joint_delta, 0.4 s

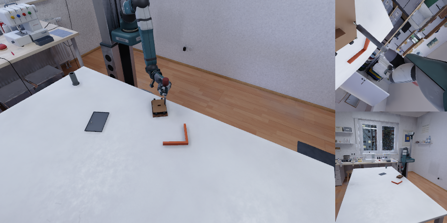R joints 39 59 103 -75 -87, 576 -453 168, 25 -97 0, 97 25 6, 0, tips 35 65 102, 20 40 65, 5 40 64. Torso joints 641. Base. Camera 942 -1101 780, -31 63 -71, 89 46 2

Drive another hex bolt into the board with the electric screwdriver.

R499500500502501500t500501500i501509494m500506495 B500500500
